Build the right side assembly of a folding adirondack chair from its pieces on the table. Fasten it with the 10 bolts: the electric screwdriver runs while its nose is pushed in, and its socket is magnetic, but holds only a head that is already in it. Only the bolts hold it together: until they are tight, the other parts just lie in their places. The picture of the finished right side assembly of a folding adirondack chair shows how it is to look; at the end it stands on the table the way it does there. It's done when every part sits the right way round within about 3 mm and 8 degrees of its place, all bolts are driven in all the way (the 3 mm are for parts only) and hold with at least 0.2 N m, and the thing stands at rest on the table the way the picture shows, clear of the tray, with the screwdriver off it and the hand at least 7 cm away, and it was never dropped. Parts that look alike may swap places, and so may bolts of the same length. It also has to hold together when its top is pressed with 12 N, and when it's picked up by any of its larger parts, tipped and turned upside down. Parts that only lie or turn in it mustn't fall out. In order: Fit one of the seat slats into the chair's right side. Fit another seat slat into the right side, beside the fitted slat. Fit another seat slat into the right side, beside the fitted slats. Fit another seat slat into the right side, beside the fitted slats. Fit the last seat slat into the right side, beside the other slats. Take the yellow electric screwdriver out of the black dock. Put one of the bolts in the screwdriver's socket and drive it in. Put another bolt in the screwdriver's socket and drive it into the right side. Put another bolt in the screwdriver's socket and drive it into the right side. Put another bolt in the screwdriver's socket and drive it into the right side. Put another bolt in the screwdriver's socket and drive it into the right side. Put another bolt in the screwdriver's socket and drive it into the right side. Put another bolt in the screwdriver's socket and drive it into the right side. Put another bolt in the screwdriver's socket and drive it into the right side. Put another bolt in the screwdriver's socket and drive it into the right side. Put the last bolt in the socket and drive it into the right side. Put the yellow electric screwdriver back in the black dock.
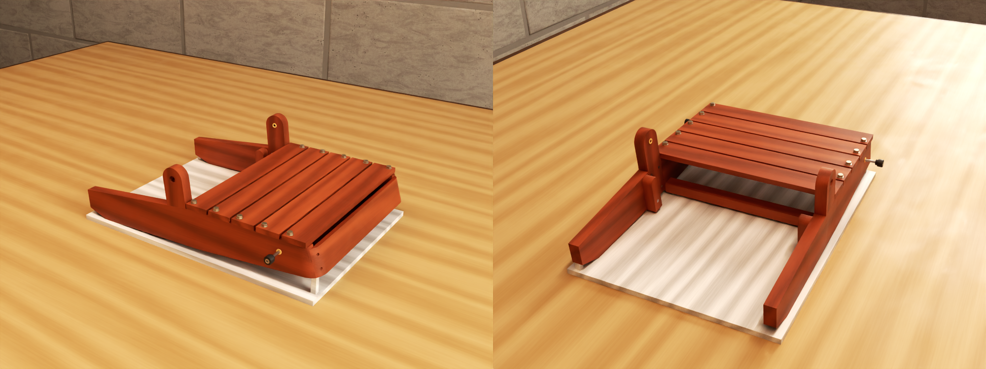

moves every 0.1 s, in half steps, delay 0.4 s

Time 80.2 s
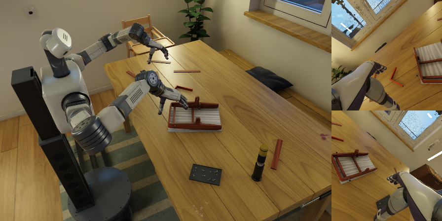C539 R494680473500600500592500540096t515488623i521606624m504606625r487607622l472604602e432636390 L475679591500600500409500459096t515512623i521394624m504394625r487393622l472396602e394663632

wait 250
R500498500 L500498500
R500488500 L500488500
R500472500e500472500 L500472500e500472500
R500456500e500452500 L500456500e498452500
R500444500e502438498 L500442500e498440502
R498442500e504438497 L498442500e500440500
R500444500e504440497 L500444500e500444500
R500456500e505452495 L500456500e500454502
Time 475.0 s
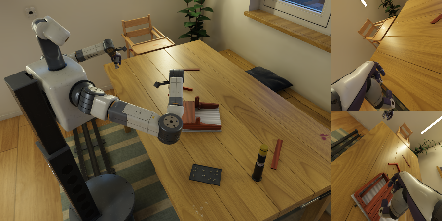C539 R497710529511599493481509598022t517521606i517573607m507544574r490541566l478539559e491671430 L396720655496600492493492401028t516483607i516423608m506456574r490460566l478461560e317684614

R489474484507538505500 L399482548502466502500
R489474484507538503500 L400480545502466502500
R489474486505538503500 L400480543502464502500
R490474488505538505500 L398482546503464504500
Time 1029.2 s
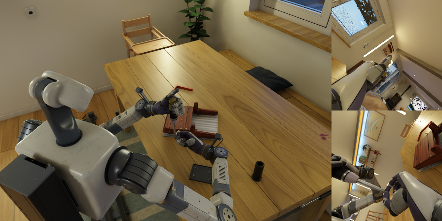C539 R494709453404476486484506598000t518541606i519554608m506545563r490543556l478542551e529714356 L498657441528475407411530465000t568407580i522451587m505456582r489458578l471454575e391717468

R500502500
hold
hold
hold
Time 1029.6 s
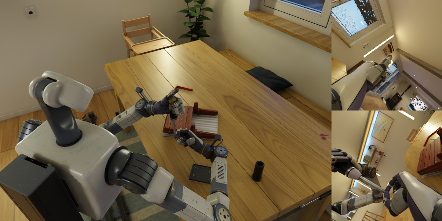C539 R494709454404479483484496599000t518541606i519554608m506545563r490543556l478542551e527717358 L498657441528476407411530465000t568407580i522451587m505456582r489458578l471454575e391717468

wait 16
Rt500506496i501494496
Rt500499500i500501500
Rt500497500i500502500
Rt500495500i500505500
Rt500491500i499508500m500499503r500499502l500499502
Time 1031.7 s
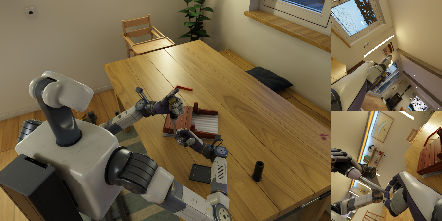C539 R494709454404479483484496599000t518541606i519554608m506545563r490543556l478542551e527717358 L498657441528476407411530465000t568407580i522451587m505456582r489458578l471454575e391717468

Ri499507500m500499507r500497504l500499503
Rm500498507r500498506l501498506
Rm500500506r500499503l500499504
Rm500500505r500500502l500500503
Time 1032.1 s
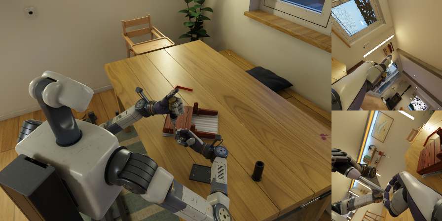C539 R494709454404479483484496599000t518539606i519556608m506545563r490543556l478542551e527717358 L498657441528476407411530465000t568407580i522451587m505456582r489458578l471454575e391717468

Rr500500502l500500502
R502502500
R506502501r500500502
R514504502r500500502l500500501
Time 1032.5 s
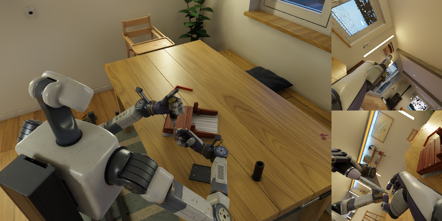C539 R494709454404479483484496599006t518532606i518563608m506543570r490540562l479540556e527717358 L498657441528476407411530465000t568407580i522451587m505456582r489458578l471454575e391717468

R521508503r500500502
R528512507499502496500r500500502
R530514511499504492500l501499501
R525514514495506485500 L499502504
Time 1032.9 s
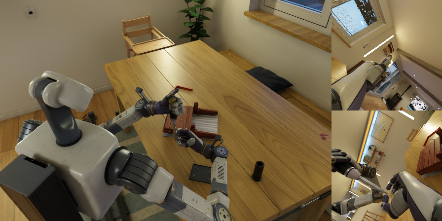C539 R494709454404479483484496599006t518531606i518563608m506543574r490540564l478540558e527717359 L498657441528476407411530465000t568407580i522451587m505456582r489458578l471454575e391717468

R517516515494508479500 L498504512502498500500
R509514519491510471500 L497512529502496500500
R504516522490512467500 L498518547502494500500
R500514524490514463500 L495528568500490500500
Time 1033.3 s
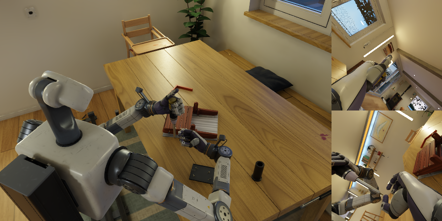C539 R500711455403482484485497599006t518531606i518563608m506543574r490540566l478540559e528716361 L498657441528476407411530465000t568407580i522451587m505456582r489458578l471454575e391717468

R496516525490514463500 L496536584500488500500
R496514523490514463500 L494542594502488500500
R498512523490514463500 L492542597502488500500
R496512523487516462500 L492542599502486500500e491496508
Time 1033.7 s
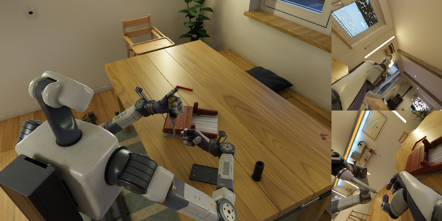C539 R502715459400499491491505600006t518531606i518563608m506543574r490540566l479539560e532712360 L497660446530476408412530463000t568407580i522451587m505456582r489458578l471454575e390717468

R494514523487516462500 L492542599502486500500
R494514523489514461500 L493542601502486500500
R494514525490514463500 L496540598502488500500
R494514525490514463500 L497540588500488500500
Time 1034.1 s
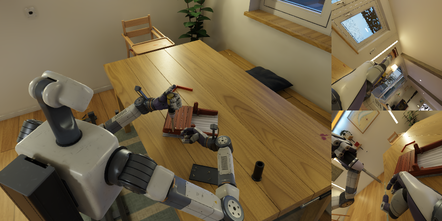C539 R501719464403523500503512599006t518531606i518563608m506543574r490540566l479539560e536706359 L497667464538476411415530456000t568407580i522451587m505456582r489458578l471454575e388719467

R494516523490514463500 L496538572500490500500
R494516523489514461500 L497540551502492500500
R492516524487514462500 L497538533502494500500
R492516526488514464500 L499534518
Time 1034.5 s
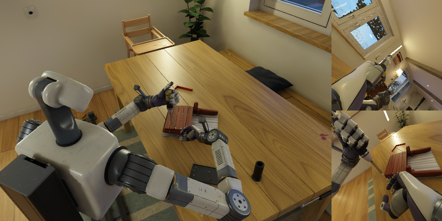C539 R501723470412548506517518597006t518531606i518563608m506543574r490540566l479539560e541699360 L495676484546476414420531449000t568407580i522451587m505456582r489458578l471454575e389717469

R494516525490514463500 L499526508
R494516525490514463500 L500518500
R494516523489514461500 L499512496
R492516524489514461500 L500506498
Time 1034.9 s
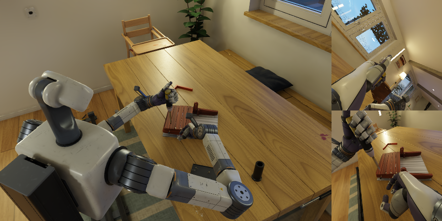C539 R500727475428569509530519593006t518531606i518563608m506543574r490540566l479539560e543696366 L495684496550476417423531444000t568407580i522451587m505456582r489458578l471454575e391716470

R492516526489514461500
R493518528489514461500
R492518526488514464500 L500500500502500502500e495496507
R492518526488514464500
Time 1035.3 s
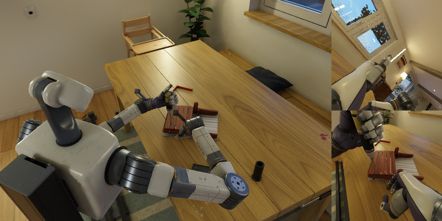C539 R499731480448585509544517588006t518531606i518563608m506543574r490540566l479539560e542697375 L495689497551475417423531444000t568407580i522451587m505456582r489458578l471454575e392716469

R490518526490514463500
R492522524490512467500e470502562
R493524519492510475500
R498526512495506483500
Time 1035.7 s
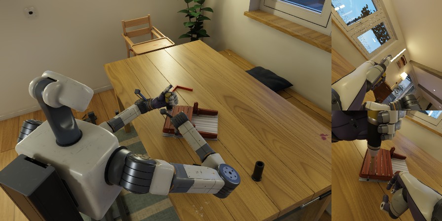C539 R499735485473596506556510583006t518531606i518563608m506543574r490540566l479539560e537700388 L495689497551476417423531444000t568407580i522451587m505456582r489458578l471454575e392716469

R499526504496504489500
R500520500
R500512500500500498500
hold
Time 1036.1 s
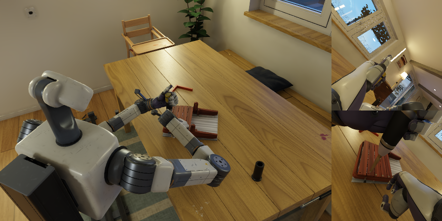C539 R498739489495600501564503577006t518531606i518563608m506543574r490540566l479539560e532700400 L495689497551476417423531444000t568407580i522451587m505456582r489458578l471454575e392716469

hold
hold
R498500498
hold
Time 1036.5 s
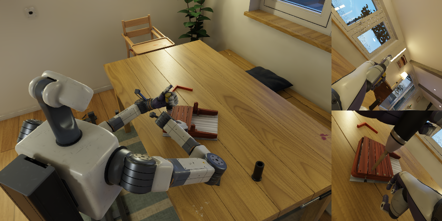C539 R499743490500600500565500576006t518531606i518563608m506543574r490540566l479539560e529702402 L495689497551476417423531444000t568407580i522451587m505456582r489458578l471454575e392716469

hold
hold
hold
hold
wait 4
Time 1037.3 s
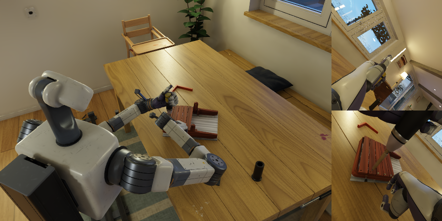C539 R498744490500600500565500576006t518531606i518563608m506543574r490540566l479539560e529702402 L495689497551476417423531444000t568407580i522451587m505456582r489458578l471454575e392716469

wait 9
L500504500
L498510500
L498512500
R500500500 L498508500
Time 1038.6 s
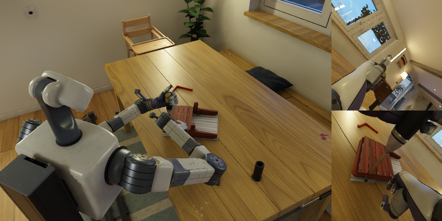C539 R498744490500600500565500576006t518531606i518563608m506543574r490540566l479539560e529702402 L495689497551476417423531444000t568407580i522451587m505456582r489458578l471454575e392716469

L500504500
L500504498
hold
hold
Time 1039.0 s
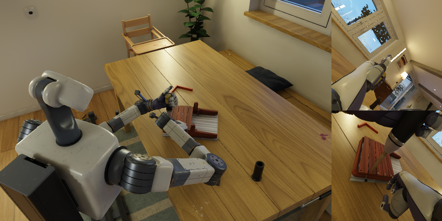C539 R498744490500600500565500576006t518531606i518563608m506543574r490540566l479539560e529702402 L495691497551476417423531444000t568407580i522451587m505456582r489458578l471454575e392716469

hold
hold
hold
hold
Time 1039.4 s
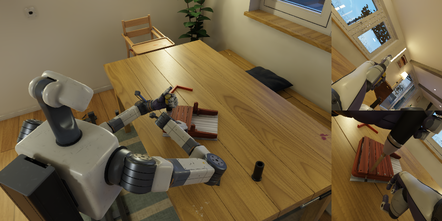C539 R498744490500600500565500576006t518531606i518563608m506543574r490540566l479539560e529702402 L495692497551476417423531444000t568407580i522451587m505456582r489458578l471454575e392716469

L500500500
L500504502
L500506502
hold
L500506500
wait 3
L500506502498500500500
hold
hold
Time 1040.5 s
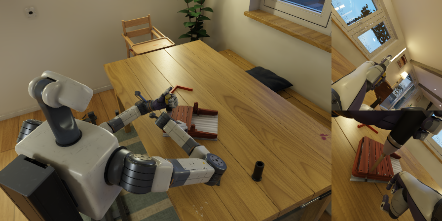C539 R498744490500600500565500576006t518531606i518563608m506543574r490540566l479539560e529702402 L495692497551477417423531444000t568407580i522451587m505456582r489458578l471454575e392716469

L500504500
L500500500
L500498500
L500498500
L500496500
L500494500
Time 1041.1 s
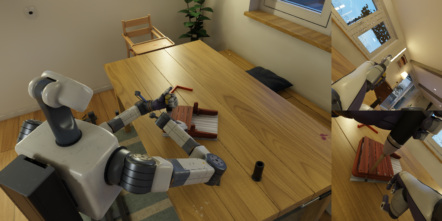C539 R498744490500600500565500576006t518531606i518563608m506543574r490540566l479539560e529702402 L495692497551476417423531444000t568407580i522451587m505456582r489458578l471454575e392716469

L500492500
hold
hold
hold
hold
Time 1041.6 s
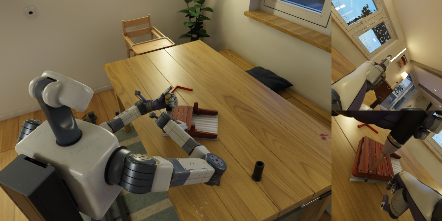C539 R498744490500600500565500576006t518531606i518563608m506543574r490540566l479539560e529702402 L495692497551476417423530444000t568407580i522451587m505456582r489458578l471454575e392716469

hold
hold
hold
hold
hold
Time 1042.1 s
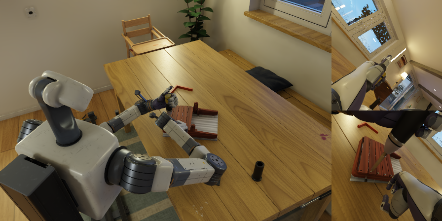C539 R498744490500600500565500576006t518531606i518563608m506543574r490540566l479539560e529702402 L495691497551476418423530444000t568407580i522451587m505456582r489458578l471454575e392716469

hold
hold
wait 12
L500502498
hold
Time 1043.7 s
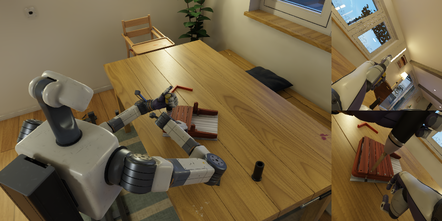C539 R498744490500600500565500576006t518531606i518563608m506543574r490540566l479539560e529702402 L495691497551476418423530444000t568407580i522451587m505456582r489458578l471454575e392716469

L500504500
hold
hold
L500500498
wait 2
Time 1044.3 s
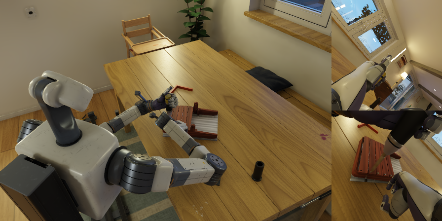C539 R498744490500600500565500576006t518531606i518563608m506543574r490540566l479539560e529702402 L495692497551475418423530444000t568407580i522451587m505456582r489458578l471454575e392716468

hold
hold
L500502500
L498504502
L498506502
hold
L500508502
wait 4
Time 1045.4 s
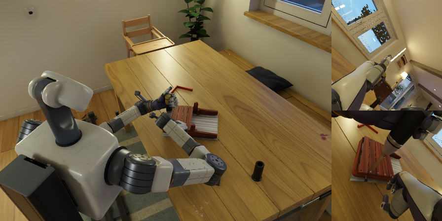C539 R498744490500600500565500576006t518531606i518563608m506543574r490540566l479539560e529702402 L495692497551476417423531444000t568407580i522451587m505456582r489458578l471454575e392716469

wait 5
L500504502
L500500502
hold
hold
hold
hold
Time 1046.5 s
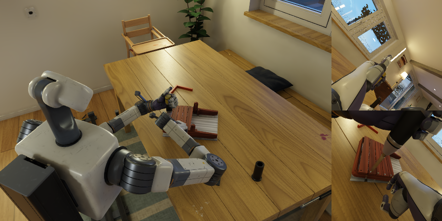C539 R498744490500600500565500576006t518531606i518563608m506543574r490540566l479539560e529702402 L495692497551476417423531444000t568407580i522451587m505456582r489458578l471454575e392716469

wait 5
L500500502
L498498502
hold
L496496501
L498494498502500500500
L498496500
L498498500
hold
